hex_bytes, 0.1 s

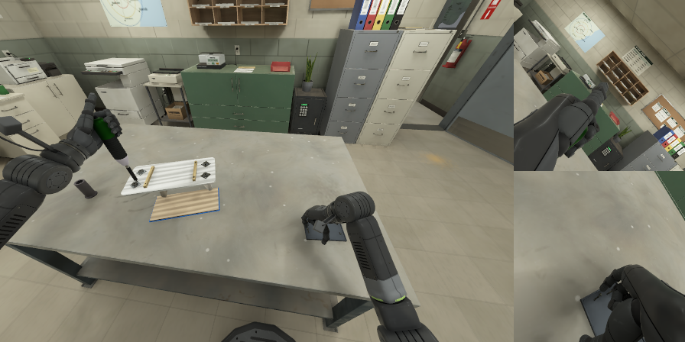R 204 570 321, 11 98 -17, -50 20 84, 48, tips 15 4 123, 15 89 124, 6 44 75, -10 40 66, -21 39 59. L -379 199 472, 76 -7 65, 65 13 -75, 0, tips 65 -95 80, 22 -41 77, 5 -39 77, -11 -36 75, -29 -44 76. Base. Head 7 38. Camera 1377, 0 65 76, 100 0 0

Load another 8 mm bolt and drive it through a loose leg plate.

8008008008008008008148008008008008008008008008008008008008008008007F87FF7FE800800800FE9800800800800800800800800800800800800800800800800800800800800
